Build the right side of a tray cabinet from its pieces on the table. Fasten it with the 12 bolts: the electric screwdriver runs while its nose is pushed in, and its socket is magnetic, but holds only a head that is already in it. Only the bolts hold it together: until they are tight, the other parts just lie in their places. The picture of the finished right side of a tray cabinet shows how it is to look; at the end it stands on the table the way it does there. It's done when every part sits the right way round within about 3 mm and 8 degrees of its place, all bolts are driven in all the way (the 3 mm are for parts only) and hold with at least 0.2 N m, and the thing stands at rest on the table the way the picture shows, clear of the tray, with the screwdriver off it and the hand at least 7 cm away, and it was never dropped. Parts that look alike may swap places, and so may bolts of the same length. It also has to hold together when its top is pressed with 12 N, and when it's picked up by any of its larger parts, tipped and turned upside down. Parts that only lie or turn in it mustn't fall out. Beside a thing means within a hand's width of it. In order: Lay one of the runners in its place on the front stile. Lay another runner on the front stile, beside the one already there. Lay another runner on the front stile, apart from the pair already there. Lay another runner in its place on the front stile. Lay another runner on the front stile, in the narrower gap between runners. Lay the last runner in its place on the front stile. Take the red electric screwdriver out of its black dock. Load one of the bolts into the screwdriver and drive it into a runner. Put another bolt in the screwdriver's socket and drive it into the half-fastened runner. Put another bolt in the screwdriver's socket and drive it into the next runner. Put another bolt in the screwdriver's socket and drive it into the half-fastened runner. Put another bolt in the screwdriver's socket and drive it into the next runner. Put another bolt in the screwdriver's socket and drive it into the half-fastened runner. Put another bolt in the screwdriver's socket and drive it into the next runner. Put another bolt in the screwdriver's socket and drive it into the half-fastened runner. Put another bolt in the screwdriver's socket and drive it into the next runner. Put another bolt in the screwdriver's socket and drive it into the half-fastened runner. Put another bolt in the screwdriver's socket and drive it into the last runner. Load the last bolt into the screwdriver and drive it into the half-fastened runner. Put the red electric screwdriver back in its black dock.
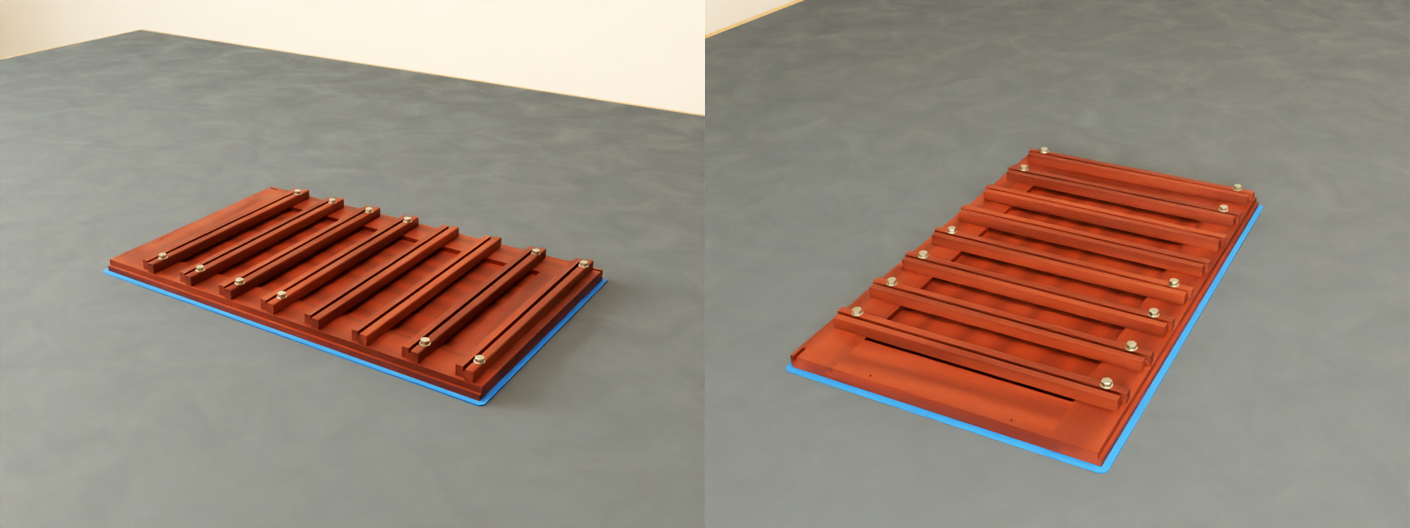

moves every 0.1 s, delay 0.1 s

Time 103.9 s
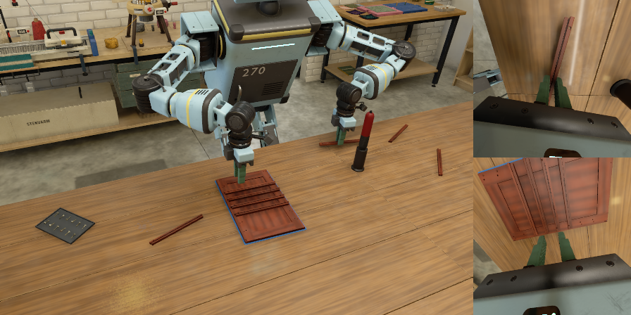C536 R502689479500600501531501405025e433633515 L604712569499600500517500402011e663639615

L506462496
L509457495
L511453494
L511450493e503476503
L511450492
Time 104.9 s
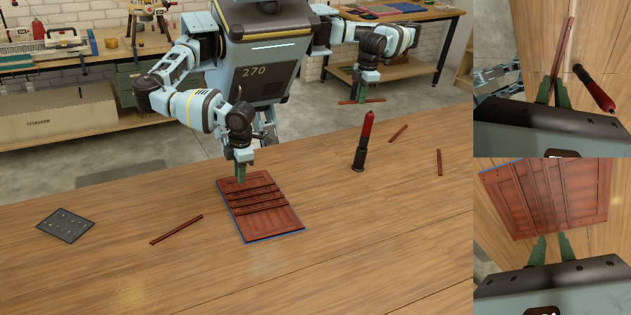C536 R502689479500600501531501405025e433633515 L615662562499600500517500402011e666619618

L507468496
L505478497
L503489498
L501496499
hold
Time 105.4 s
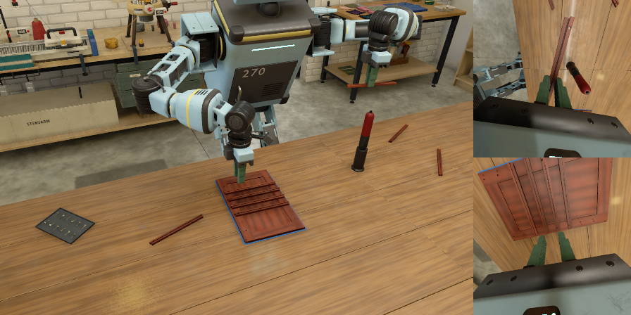C536 R502689479500600501531501405025e433634514 L618646560499600500517501401011e666612617

hold
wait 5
B500498500
B500494500
B500490500
B500485500
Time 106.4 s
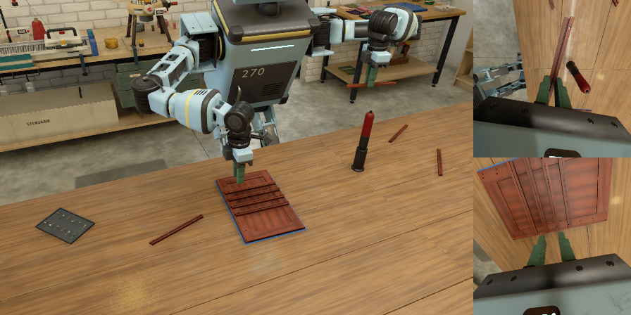C536 R500689479500600501531501405025e432634514 L617646559499600500517501401011e665612616

B500480500
B500476500
B500473500
B500470500
B500468500
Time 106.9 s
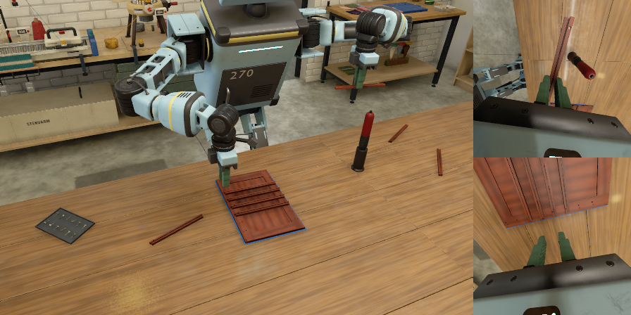C536 R488689474500600501531501405025e421634510 L605646555499600500517501401011e654612612

B500466500
B500465500
B500464500
B500463500
B501464500
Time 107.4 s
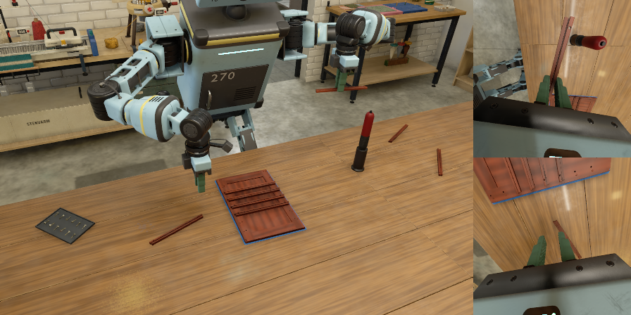C536 R470689468500600501531501405025e403634504 L587646548499600500517501401011e636612606

B501465500
B500467499
B500470500
B500473500
B500476500
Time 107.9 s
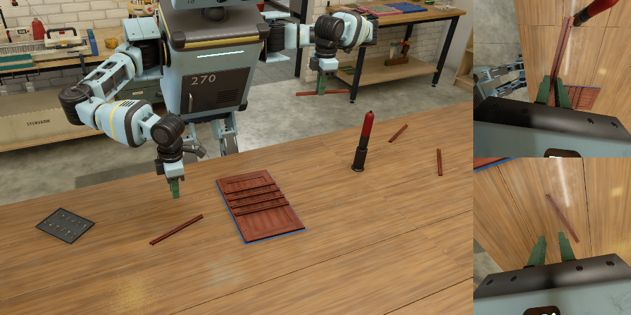C536 R452689461500600501531501405025e385634497 L569646541499600500517501401011e618612599

B500479500
B500483500
B500488500
B500493500
hold
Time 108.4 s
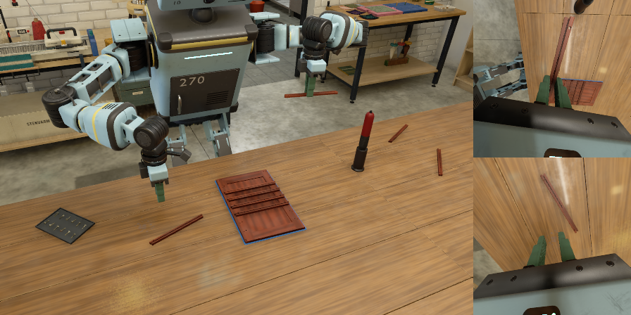C536 R443689458500600501531501405025e375634493 L560646538499600500517501401011e608612595

hold
hold
hold
hold
hold
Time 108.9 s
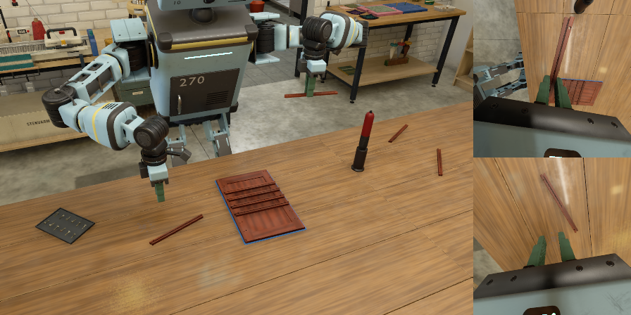C536 R444689458500600501531501405025e375634493 L560646538499600500517501401011e608612595

hold
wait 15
L501503498500502500500
L502508495500506500500
L503517491500512500500
L505526486500518500500
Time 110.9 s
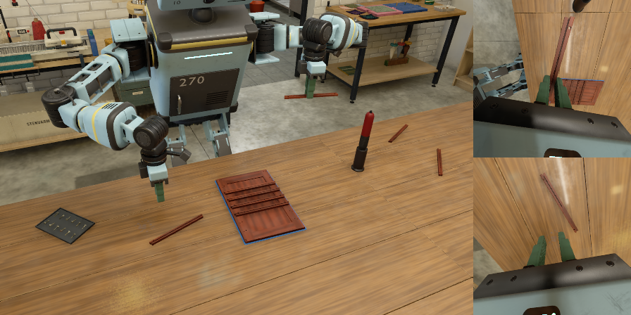C536 R443689458500600501531501405025e375634493 L561648537499600501513501401011e608613595

L507534481500523500500
L508541477500528500500
L508544476499529500500
L507543477499528500500e497514489
L503538480499520499500
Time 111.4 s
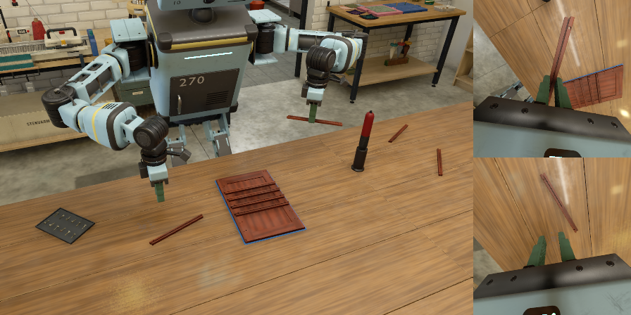C536 R443689458500600501531501405025e375634493 L564667526499600501468501405011e607622590

L498532483
L493524487500494500500
L489516491500481500500
L486510494499472500500
L485508495499467500500
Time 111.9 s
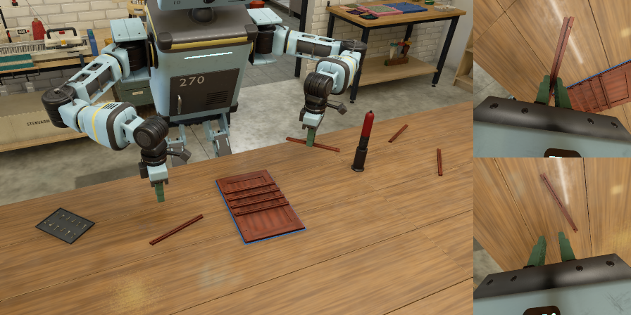C536 R444689458500600501531501405025e375634493 L562683518500600501464501407011e604628582

L484507496500465500500
L484506496500465500500e495502488
L484506497500465500500
L484506497500465500500
L484507496500465500500
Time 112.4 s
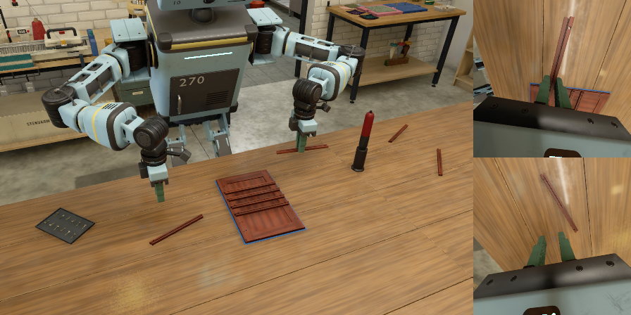C536 R443689458500600501531501405025e375634493 L553687516500600501528501404011e601630576

L483507496500465500500
L484506496500465500500
L484507496500465500500
L484507496499465500500e493505489
L484507496499465500500
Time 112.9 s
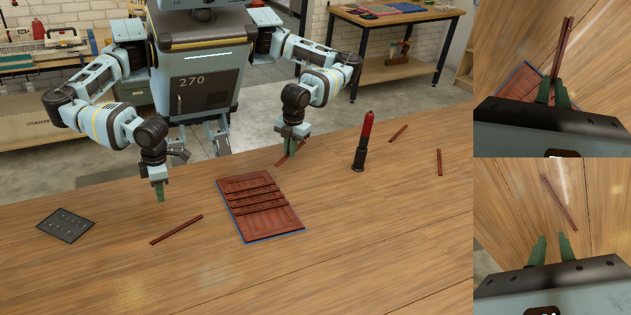C536 R443689458500600501531501405025e375634493 L544691514499600501582501443011e597635570

L483507496500465500500
L484507496500464500500
L484507496500464500500
L483507497500465500500
L483507497500465500500
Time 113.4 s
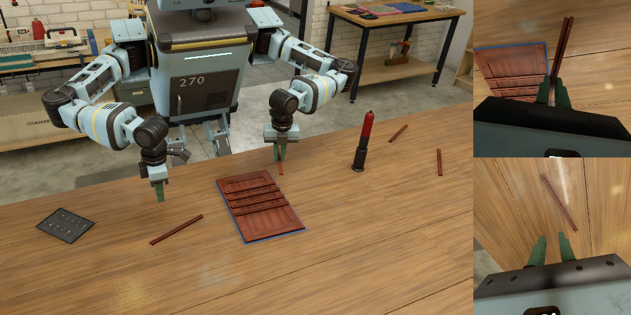C536 R443689458500600501531501405025e375634493 L535695512500600500600500507011e592639564

L484507496500465500500e490506490
L484507496500465500500
L484507496500465500500
L484507496500465500500
L484507496500465500500
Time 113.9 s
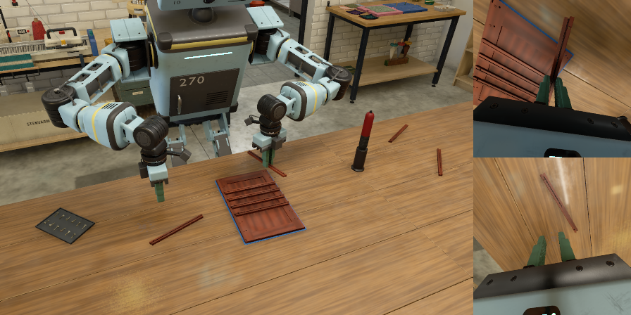C536 R443689458500600501531501405025e375634493 L526699511500600500573500568011e586644558

L484507496500465500500
L484507496500465500500
L484507496499465500500
L484508496500465500500
L486509497500469500500e487509493
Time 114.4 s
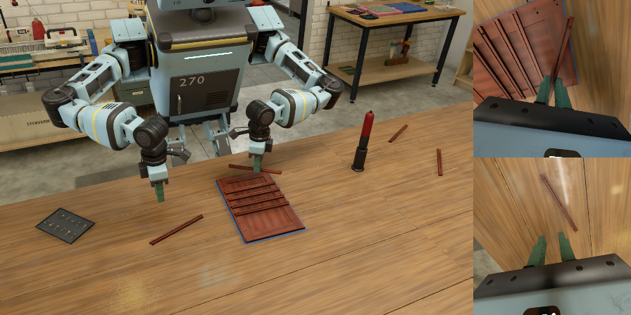C536 R443689458500600501531501405025e375634493 L517703509500600500515500599011e579651554

L488511498500474500500
L491512498500480500500
L494513499500487500500
L497511499500494500500
L499508499500498500500
